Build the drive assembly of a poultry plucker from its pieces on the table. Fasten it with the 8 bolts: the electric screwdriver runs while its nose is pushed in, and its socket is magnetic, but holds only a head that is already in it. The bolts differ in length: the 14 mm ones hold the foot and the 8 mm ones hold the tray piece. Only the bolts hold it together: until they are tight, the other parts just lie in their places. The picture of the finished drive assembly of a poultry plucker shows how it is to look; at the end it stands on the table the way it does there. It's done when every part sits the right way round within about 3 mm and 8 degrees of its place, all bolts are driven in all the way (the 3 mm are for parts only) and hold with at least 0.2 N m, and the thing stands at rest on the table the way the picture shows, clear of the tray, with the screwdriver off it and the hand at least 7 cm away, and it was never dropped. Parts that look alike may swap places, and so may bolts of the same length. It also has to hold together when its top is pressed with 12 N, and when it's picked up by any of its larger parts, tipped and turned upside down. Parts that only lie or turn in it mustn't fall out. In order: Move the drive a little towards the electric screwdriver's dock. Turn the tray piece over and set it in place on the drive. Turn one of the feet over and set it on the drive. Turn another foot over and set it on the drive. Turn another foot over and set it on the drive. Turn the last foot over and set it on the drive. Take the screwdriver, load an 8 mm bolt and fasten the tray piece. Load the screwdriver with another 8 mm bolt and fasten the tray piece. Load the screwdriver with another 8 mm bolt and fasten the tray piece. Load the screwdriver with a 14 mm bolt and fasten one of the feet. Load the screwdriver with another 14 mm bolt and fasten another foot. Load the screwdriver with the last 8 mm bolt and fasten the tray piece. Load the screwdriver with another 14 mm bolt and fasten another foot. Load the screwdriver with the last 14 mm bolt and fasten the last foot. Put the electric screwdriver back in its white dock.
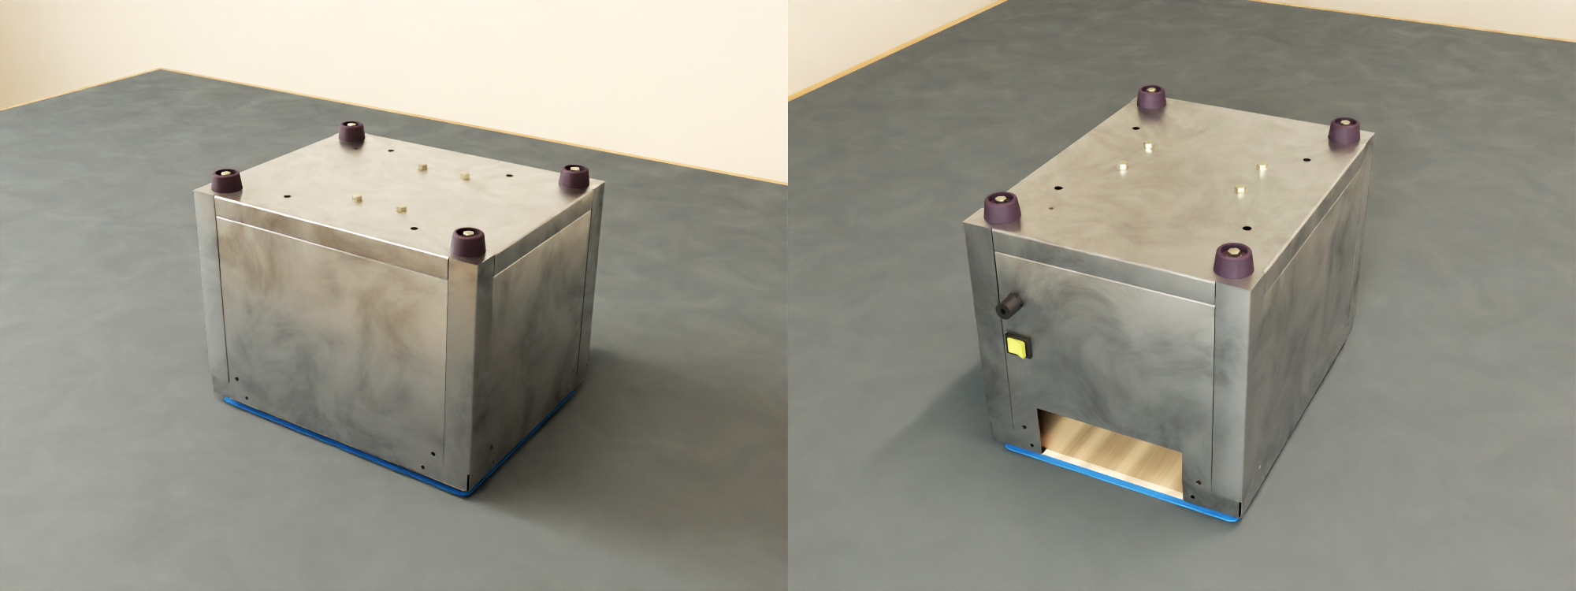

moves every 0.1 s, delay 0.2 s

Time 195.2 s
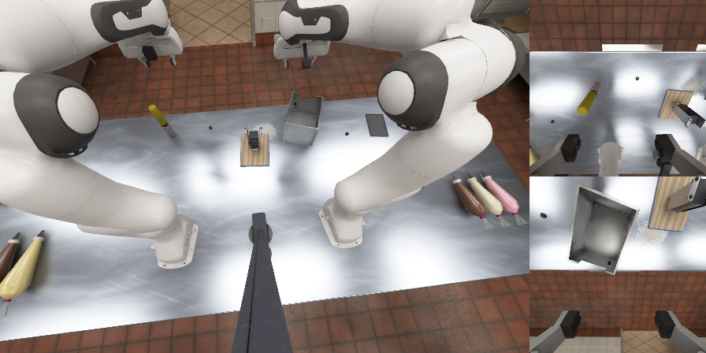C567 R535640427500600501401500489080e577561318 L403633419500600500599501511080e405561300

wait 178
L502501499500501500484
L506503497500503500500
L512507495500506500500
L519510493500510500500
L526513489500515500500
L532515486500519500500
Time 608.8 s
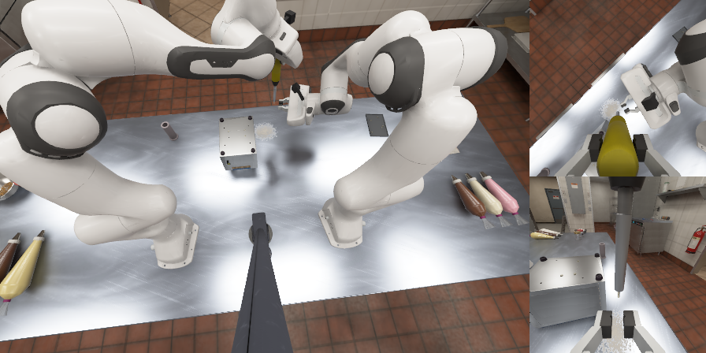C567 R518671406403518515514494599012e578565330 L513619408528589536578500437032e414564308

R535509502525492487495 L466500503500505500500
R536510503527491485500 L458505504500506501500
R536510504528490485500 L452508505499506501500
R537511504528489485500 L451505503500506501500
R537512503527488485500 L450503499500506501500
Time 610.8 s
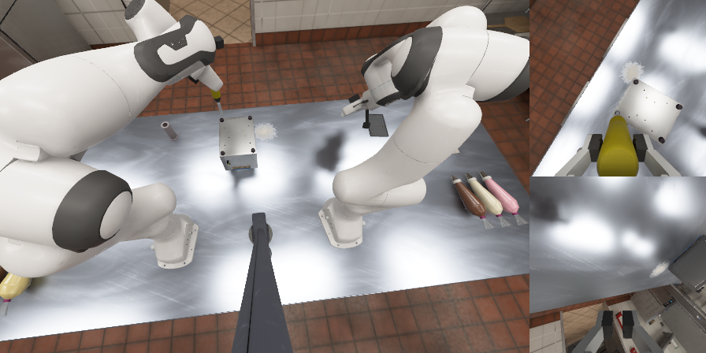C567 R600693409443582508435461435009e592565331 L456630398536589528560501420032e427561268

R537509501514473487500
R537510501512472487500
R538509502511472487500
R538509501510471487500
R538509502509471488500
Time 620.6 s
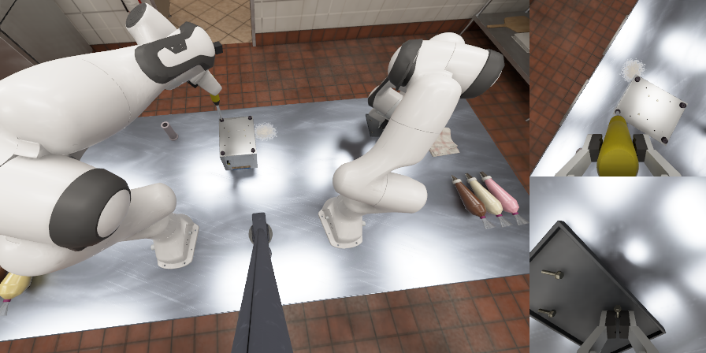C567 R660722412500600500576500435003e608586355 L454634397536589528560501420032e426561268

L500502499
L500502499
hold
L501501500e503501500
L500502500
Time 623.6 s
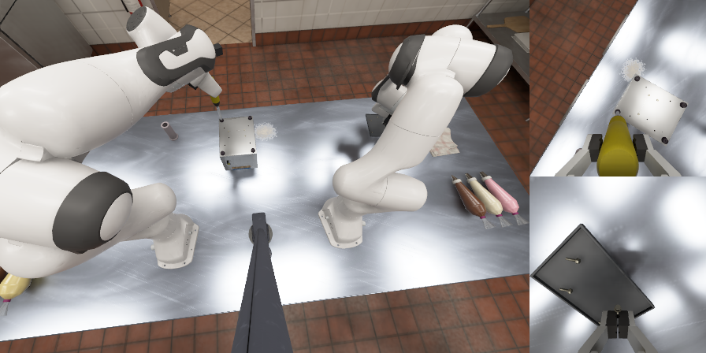C567 R660714412500600500576500435002e604581351 L454635396535589528560501420032e427561268

L500505501
L500506501
L500506500
L500506499
hold
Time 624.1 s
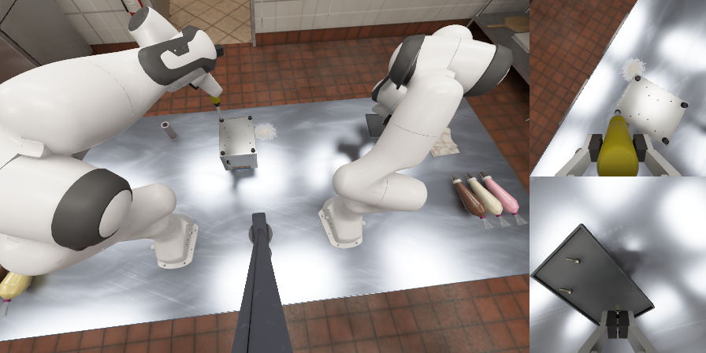C567 R660714412500600500576500435002e605581351 L454636397535589528560501420032e427561269

hold
hold
hold
hold
hold
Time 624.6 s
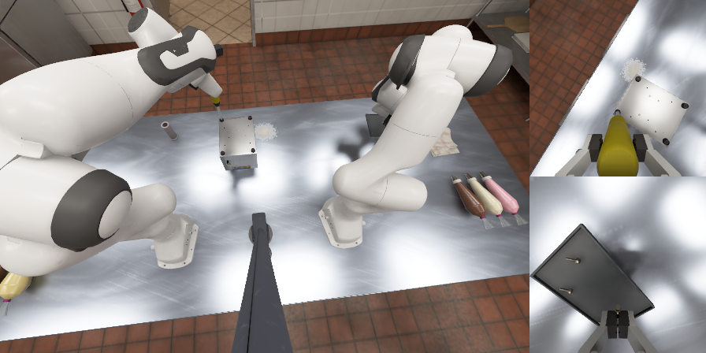C567 R660714412500600500576500435002e604581351 L454635397535589528560502420032e427561268

hold
hold
hold
hold
hold
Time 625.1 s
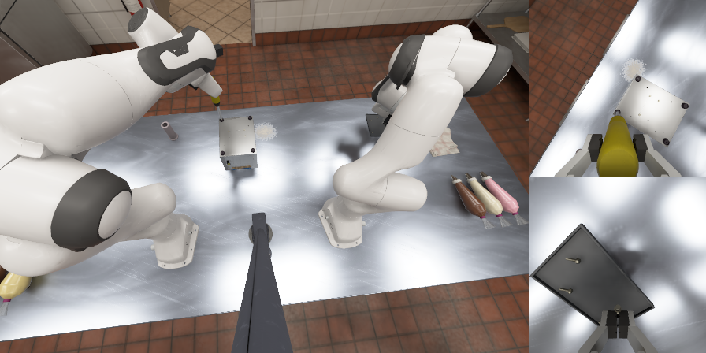C567 R660714412500600500576500435002e604581351 L454635397535589528560502420032e427561268

L500508500
L499508500
hold
hold
hold
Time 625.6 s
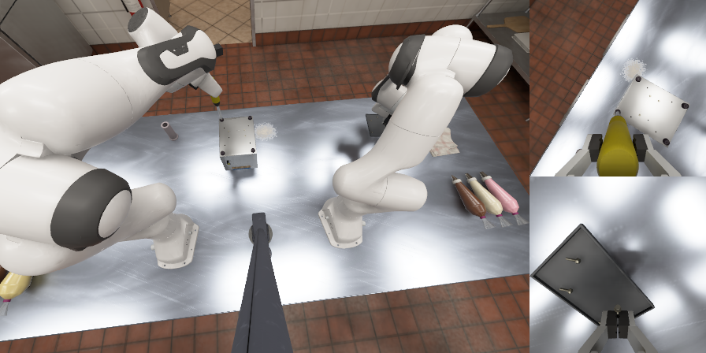C567 R660714412500600500576500435002e604581351 L454635397535589528560502420032e427561269

hold
hold
hold
hold
hold
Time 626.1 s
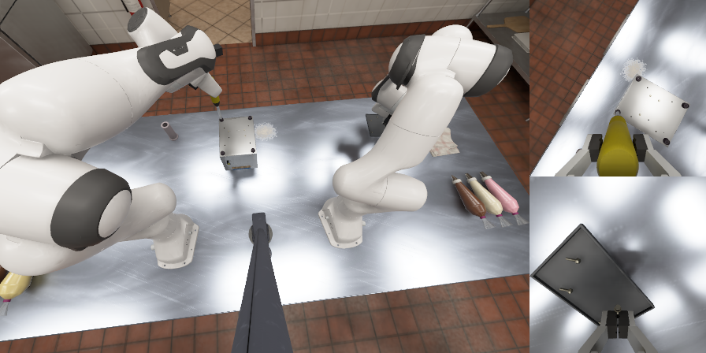C567 R660714412500600500576500435002e604581351 L454635397535589528560502420032e427561269

L500507499
L501506499
hold
hold
L500506499
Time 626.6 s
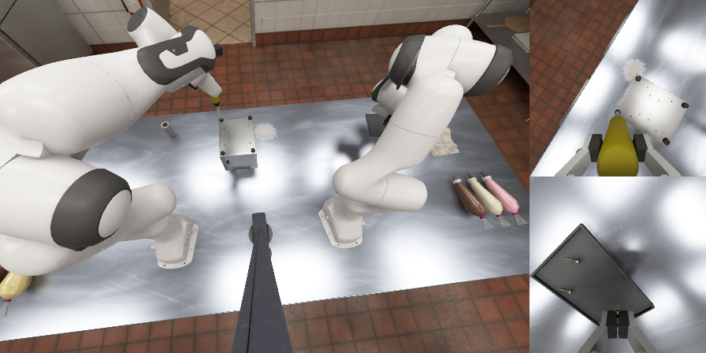C567 R660714412500600500576500435002e604581351 L454635397535589528560502420032e427561269

hold
L500506498
hold
L500506498
L500500501500500500500
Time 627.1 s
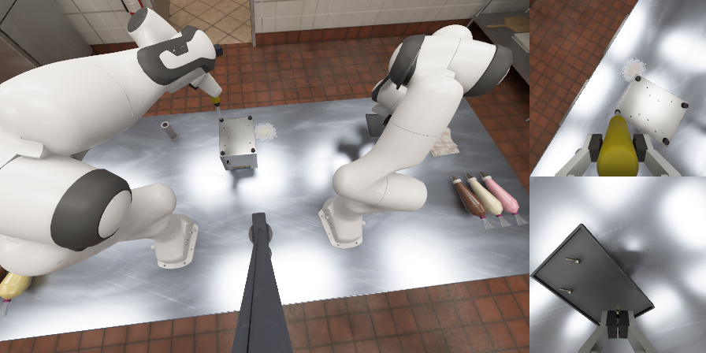C567 R660714412500600500576500435002e604581351 L454636397535589528560502420032e427561268

hold
hold
hold
hold
hold
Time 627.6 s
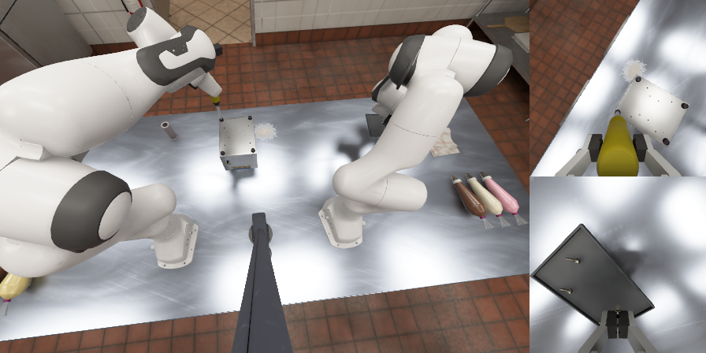C567 R660714412500600500576500435002e604581351 L454635397536589529560502420032e427561268

hold
hold
hold
hold
hold
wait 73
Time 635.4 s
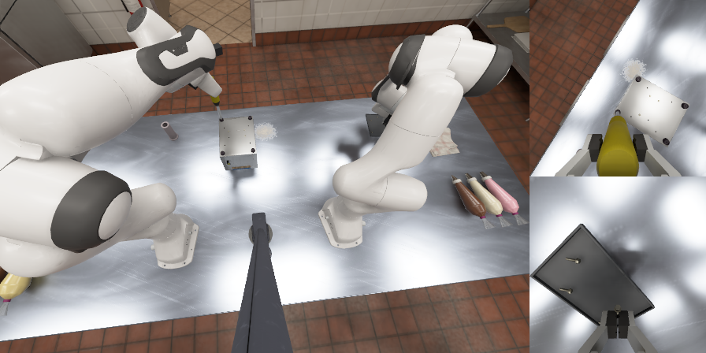C567 R660714412500600500576500435002e605581351 L454635397536589529560502420032e427561268

hold
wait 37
L500501499
L500500499
L500499499
L500499499
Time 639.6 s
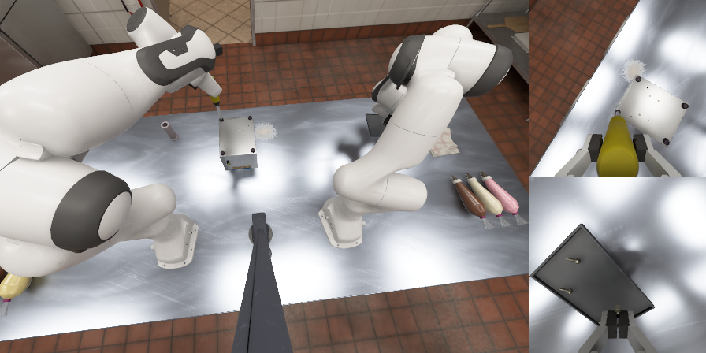C567 R660714412500600500576500435002e605581351 L454635397536589529560502420032e427561268

hold
L501499498
hold
L500498498
hold
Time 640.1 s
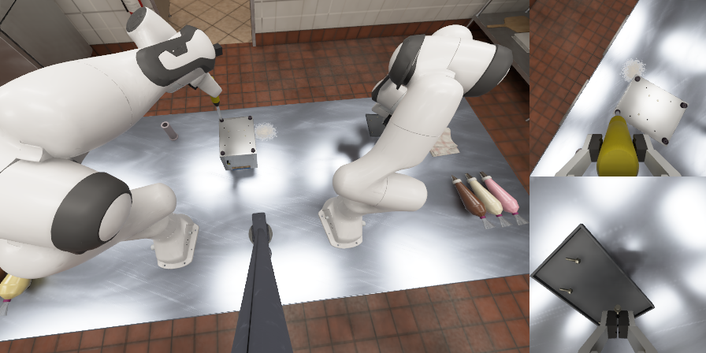C567 R660714412500600500576500435002e605581351 L454635396536589529560502420032e427562267

L500498498
hold
hold
hold
hold
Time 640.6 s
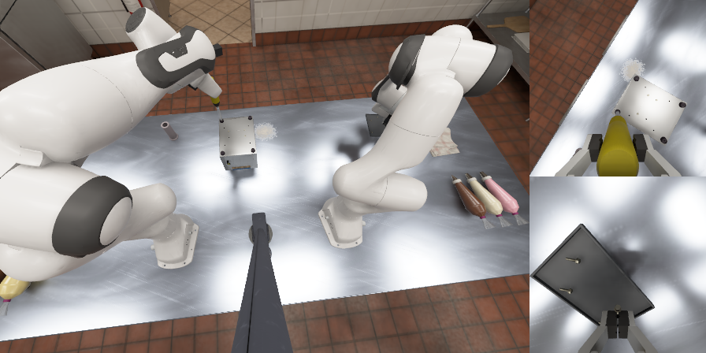C567 R660714412500600500576500435002e605581351 L454634395536589529560502420032e427562266

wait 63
L500499501
L500500502
hold
L500500501
L500500501
L500502500
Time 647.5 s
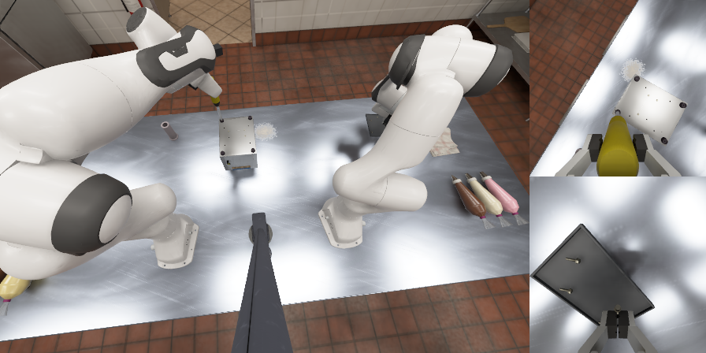C567 R660714412500600500576500435002e605581351 L454635396536589529560502420032e427562267

L500502500
hold
L500502500
L500502499
L500502498
hold
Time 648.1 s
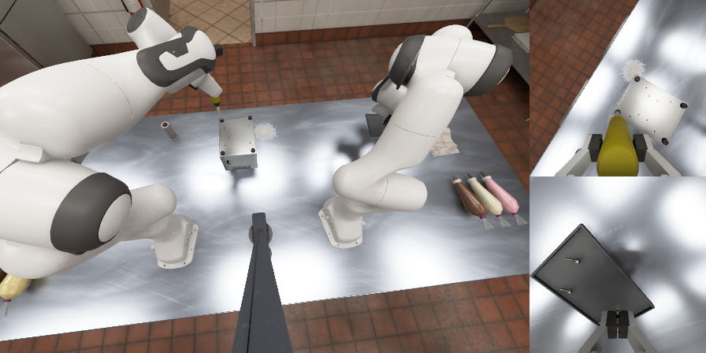C567 R660714412500600500576500435002e605581351 L454635396536589529560502420032e427561267

L501502499
L502502500
L502502501
L501502501
L500502501
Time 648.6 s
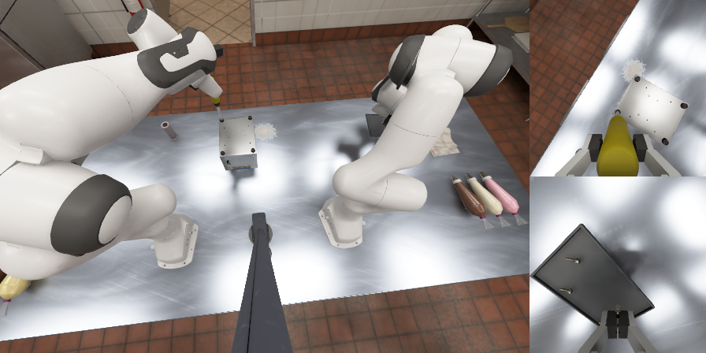C567 R660714412500600500576500435002e605581351 L455635396535589529560503420032e427561267

L499502501
L498502500
L498502499
L498502498
L499502498
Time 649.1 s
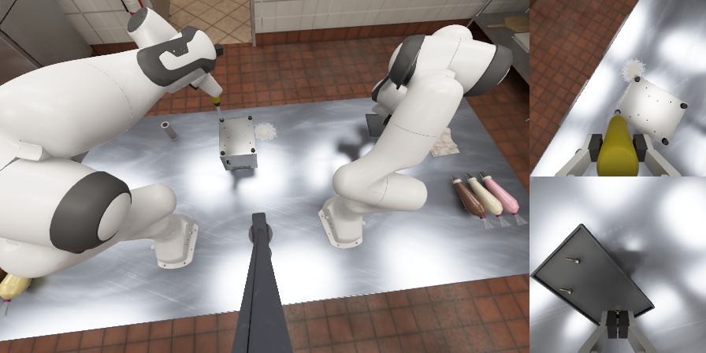C567 R660714412500600500576500435002e605581351 L454635396536589529560502420032e427561267

L500502497
L502502497
L503502498
L503502500
L502501502
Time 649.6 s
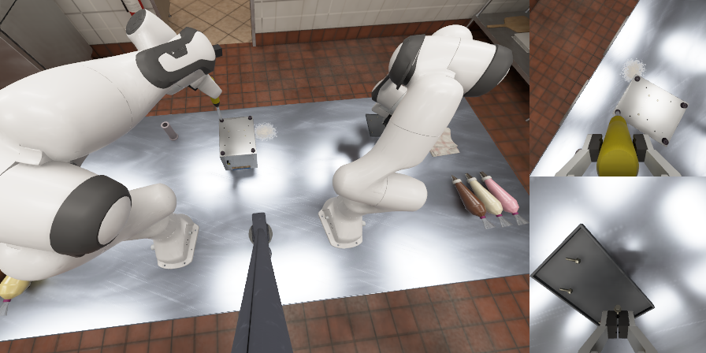C567 R660714412500600500576500435002e605581351 L454635396536589530560502420032e427562266

L500501503
hold
L498501501
L498501499
L498501498
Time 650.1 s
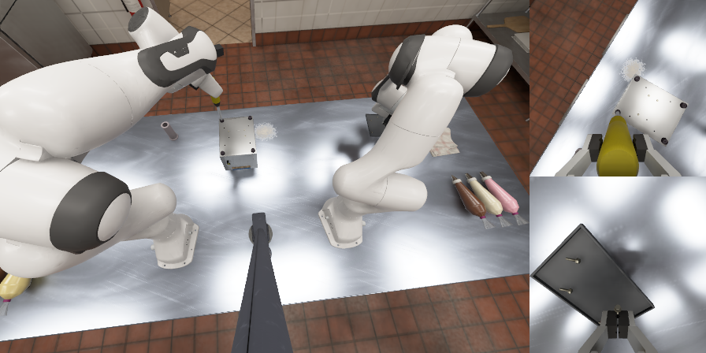C567 R660714412500600500576500435002e605581351 L454635396535589528560501420032e427561268

hold
hold
hold
L500501500
hold
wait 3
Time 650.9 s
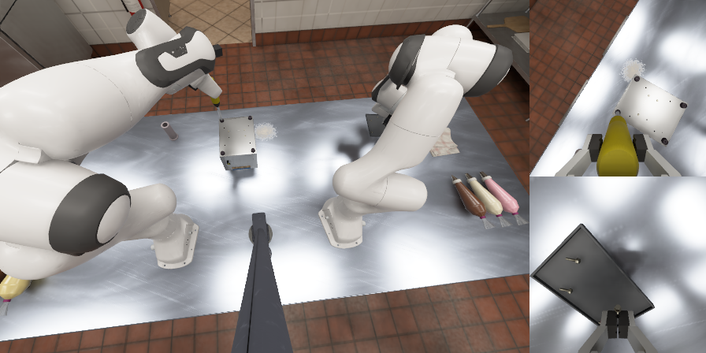C567 R660714412500600500576500435002e605581351 L454635396536589529560502420032e427561267

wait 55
L500502500
hold
L501503500
L501505500
L501505500
L501505500
L501505500
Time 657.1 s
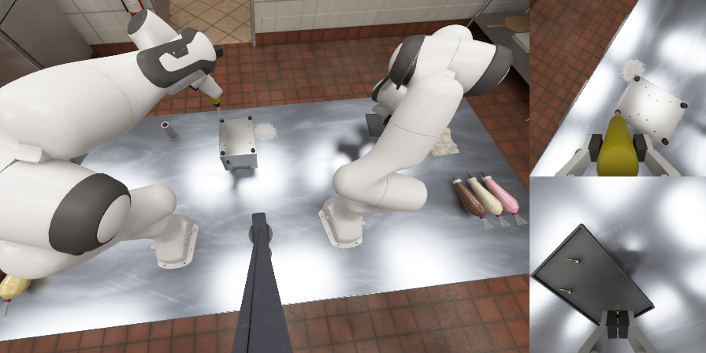C567 R660714412500600500576500435002e605581351 L454636396535589529560502420032e427561267

hold
hold
hold
hold
L500505500
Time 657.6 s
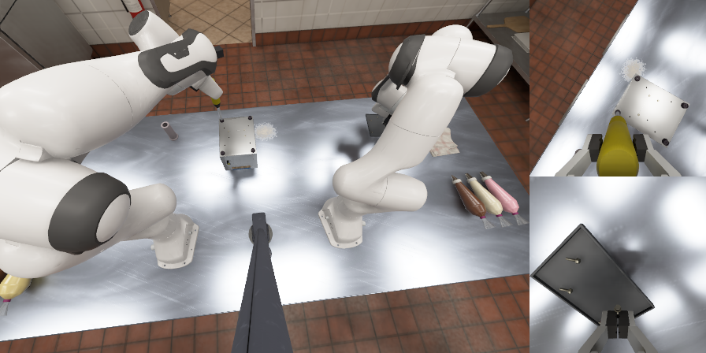C567 R660714412500600500576500435002e605581351 L454636396535589529560502420032e427561267

hold
hold
hold
L500505500
hold
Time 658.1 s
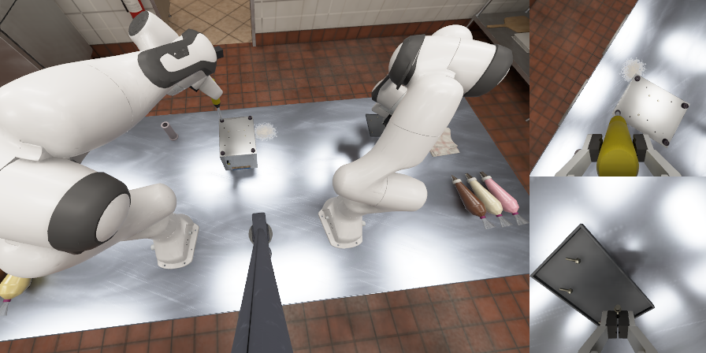C567 R660714412500600500576500435002e605581351 L454636396535589529560502420032e426561268

hold
hold
hold
hold
hold
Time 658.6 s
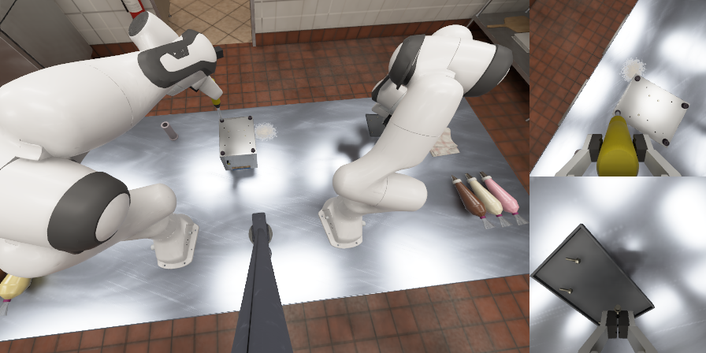C567 R660714412500600500576500435002e605581351 L454637396536589529560502420032e426561268

hold
hold
hold
hold
hold
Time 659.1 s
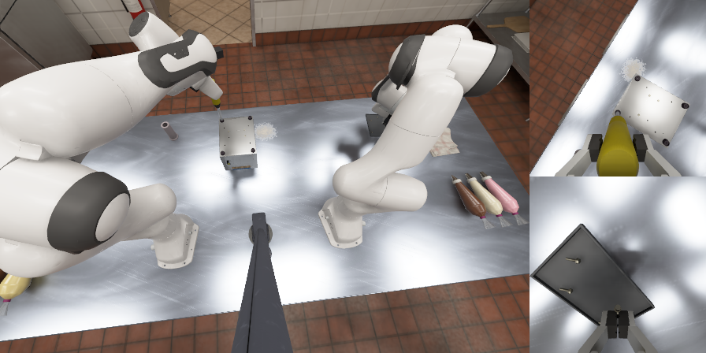C567 R660714412500600500576500435002e605581351 L454637396536589529560502420032e426561268

hold
hold
hold
L501504500
hold
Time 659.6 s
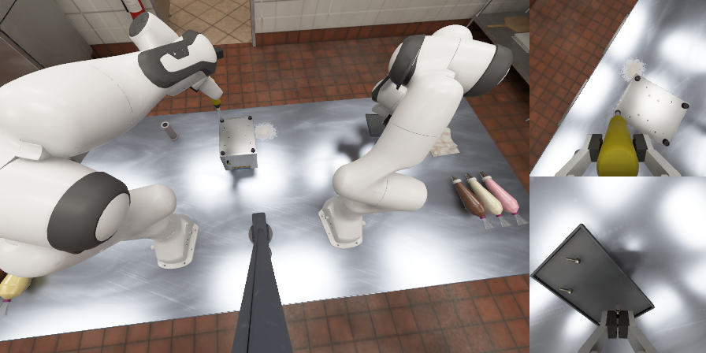C567 R660714412500600500576500435002e605581351 L454637396536589529560502420032e426561268

L501505500
hold
L500505500
L501505500
L501505500
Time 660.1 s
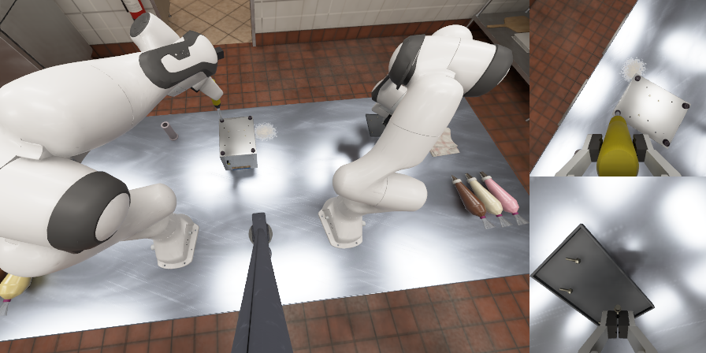C567 R660714412500600500576500435002e605581351 L454637396535589529560502420032e426561268

hold
hold
hold
hold
hold
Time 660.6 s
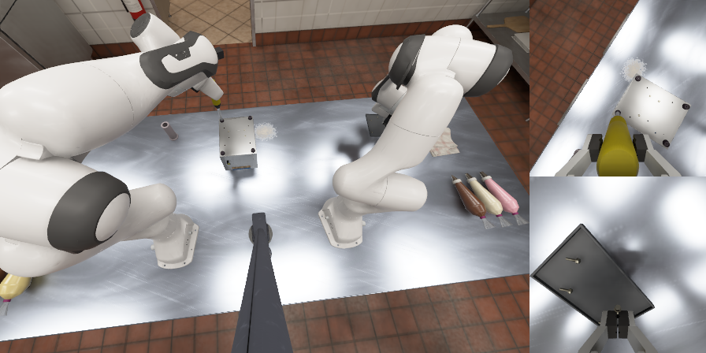C567 R660714412500600500576500435002e605581351 L455637396535589529561502420032e426561268

hold
hold
hold
hold
hold
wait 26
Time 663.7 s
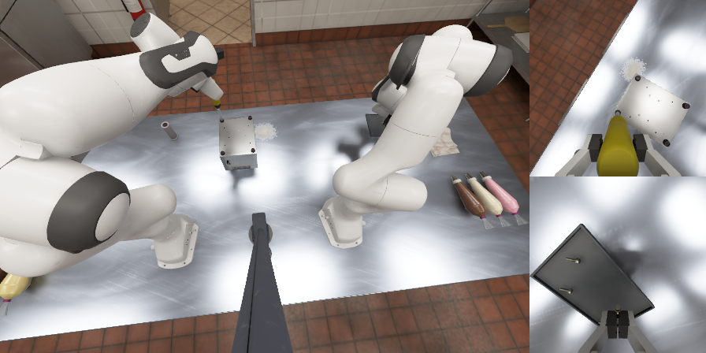C567 R660714412500600500576500435002e604581351 L455637396535589529560502420032e426561268

hold
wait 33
R499500500500501500500
R495499500500504501500 L501504500
R490497500500508503500 L501502501
R483494499500514505500 L500500501
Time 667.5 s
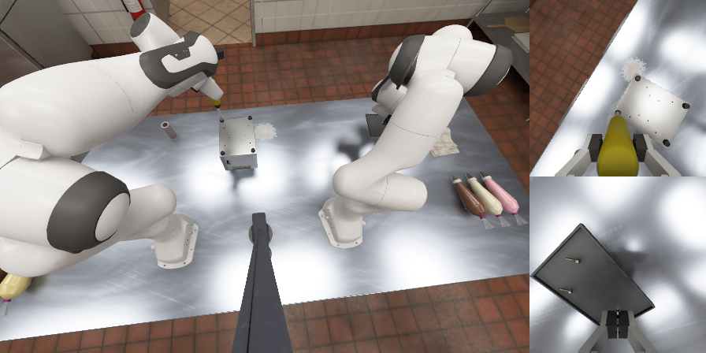C567 R659714412499600500575500433002e604581351 L455637396535589529560502420032e426561268

R476493499499520507500 L501496500
R470491499498525509500 L503491501
R465490498497528511500 L508487502500499500500
R462490497497530512500 L514483506500498499500
R460490497495531512500 L521483510500497500500e505501506
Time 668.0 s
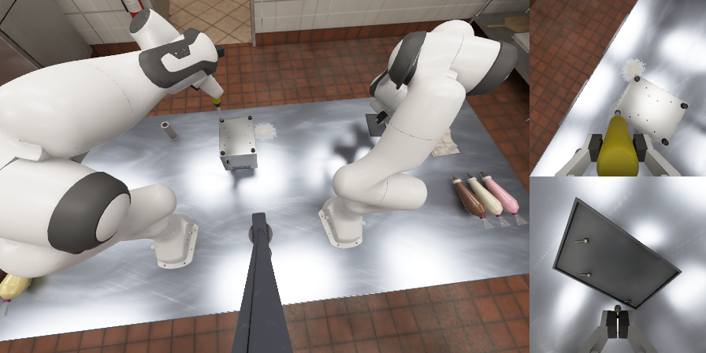C567 R645710412486599501542507410002e600577347 L456634396535589529561502420032e427561268

R460490497494531512500 L528484514500496500500
R461489498493531513500 L535486517501496500500
R462488498491530513500 L538488520501495500500
R463489498490529513500 L540489521500495499500
R462489499489529513500 L543489521500495499500
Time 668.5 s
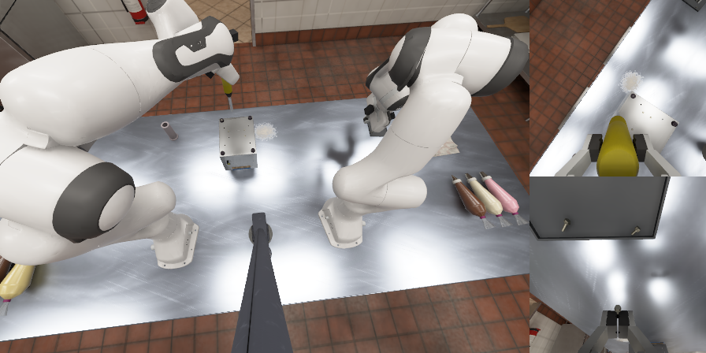C567 R625704410466594504484499401002e596571341 L472627404532589531566502425032e427561275

R463491499489527513500 L543490518500495499500e489499534
R468491499489523511500 L539491511501495499500
R473492498490520510500 L533491507501496499500
R472492497490519510500 L533490503501497499500e466502539
R467491497487522512500 L538490500500496499500e468506542
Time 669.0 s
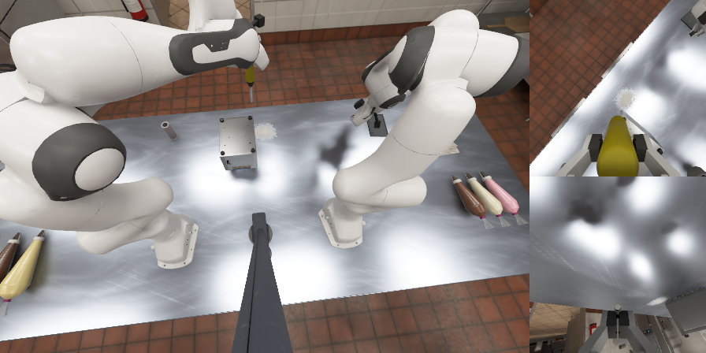C567 R607699409450586507444473422002e593568336 L492622411530589533573501432032e420560292

R464489498484525513500 L542494495500496499500
R463486500483525514500 L539499492500497499500
R463484501482524514500 L529500493500498499500
R463485499481524514500 L520501495500499499500
R462486497480523514500 L512502497
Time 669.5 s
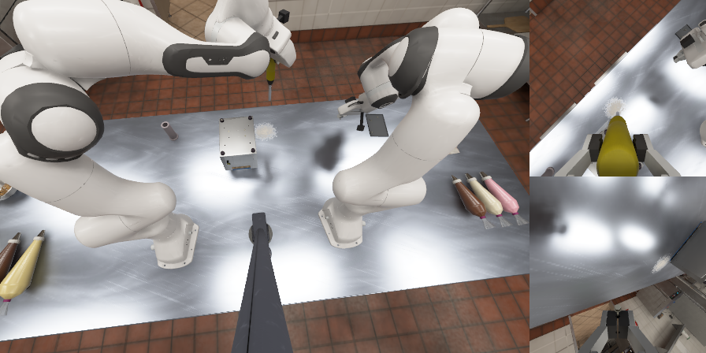C567 R588693409434575509427441465002e590566332 L511620409528589536578501437032e413564308

R461487497479521515500 L506501499
R461488497478520515500 L502501500
R461489497477520515500
R461490497476519515500
R463491497475518515500
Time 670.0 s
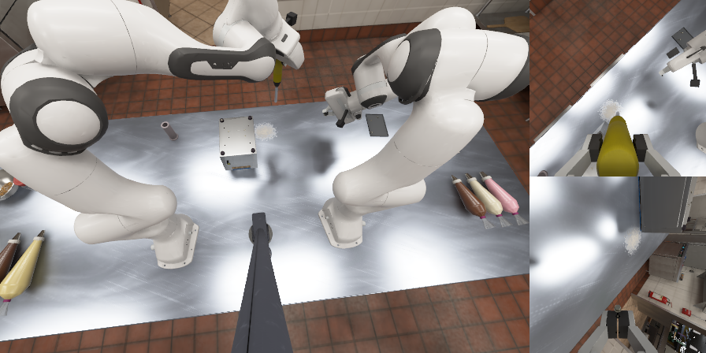C567 R569686407422561511440421517002e588564328 L515621409529589536578500437032e413565310

R463490498475516515500
R462489498475515515500
R461489497474514515500
R462488497473513515500
R462488497472512515500
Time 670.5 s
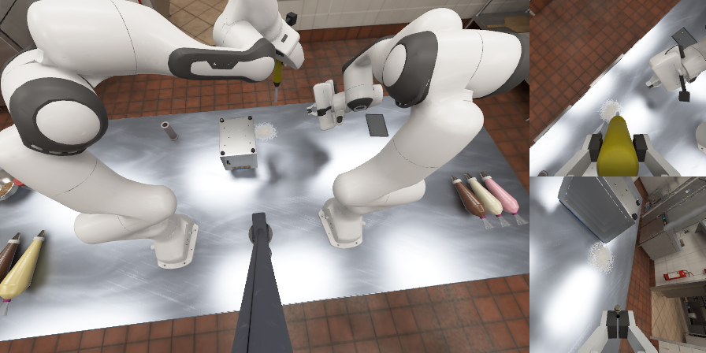C567 R547680406410543513479433572002e584564328 L515621409529589536578500437032e413565310

R463488498472511515500
R463488498473510515500
R464489499474508515500
R466492499477506513500
R471495500482505510500
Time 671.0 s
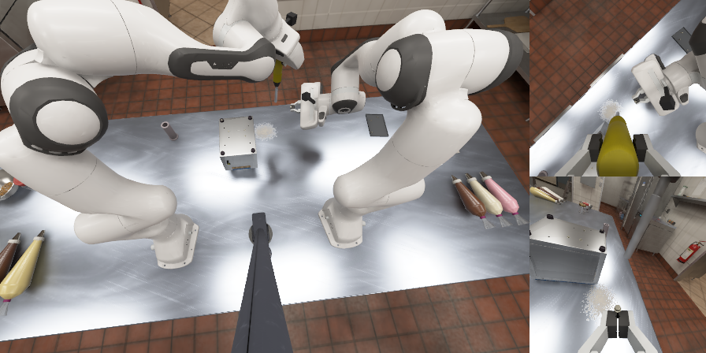C567 R529674405404526514507472596002e582564329 L515621409529589536578500437032e413565310

R475496500488503507500
R481498501493502504500
R486499500497501502500
R491500500
R495501500
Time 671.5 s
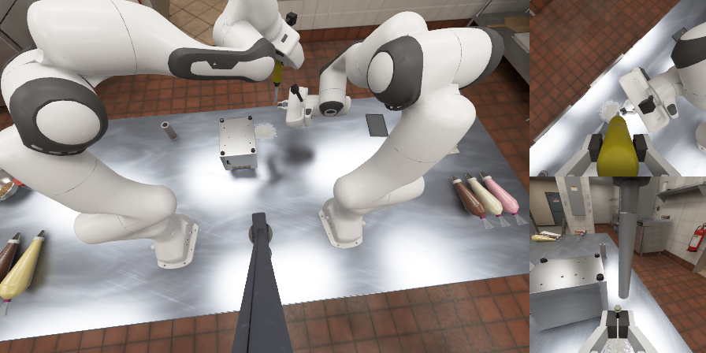C567 R514672405402516515515500599002e578566332 L515621409529589536578500437032e413565310

hold
R500500500
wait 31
R500500501
R500501503
R500501504
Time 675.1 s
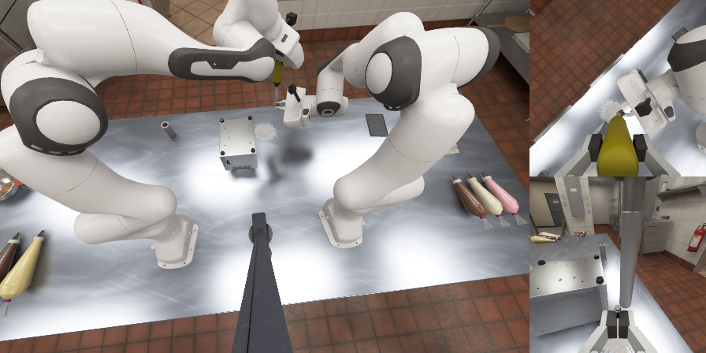C567 R513672406402516515515499599002e577566332 L515621409529589536578500437032e413565310

R499500504
R499498503
R500497501
R500496500
R500495500
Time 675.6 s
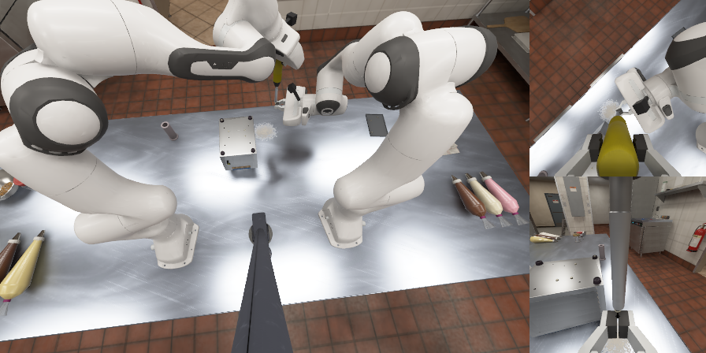C567 R513672407402516515515499599002e577566333 L515621409529589536578500437032e413565310

R500495500
R500494500
R500494500
R500494501
hold
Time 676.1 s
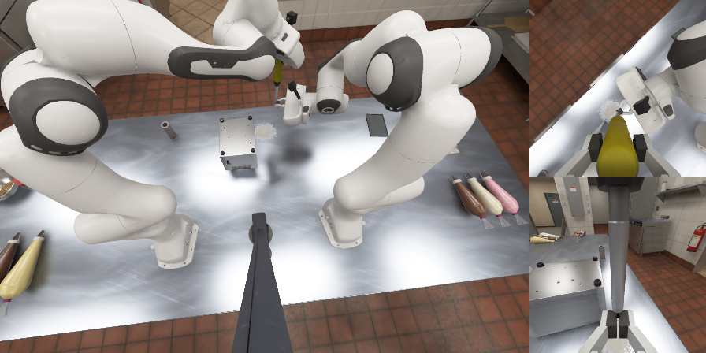C567 R513670407402516515515500599002e577565331 L515620409529589536578500437032e413565310

hold
hold
R500499500
R500500501
R500501501
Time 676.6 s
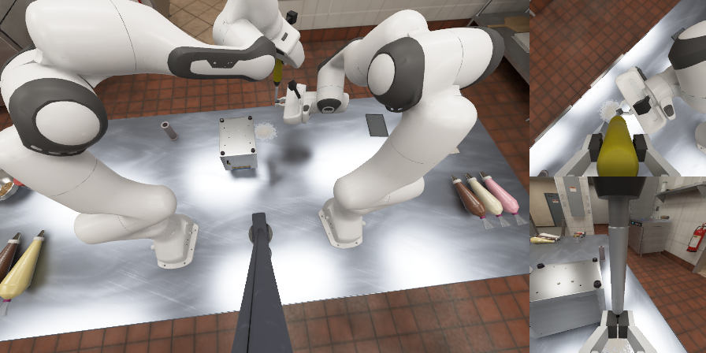C567 R513669407402516515515499599001e578565330 L515620409529589536578500437032e413565310

hold
R500500500
hold
hold
hold
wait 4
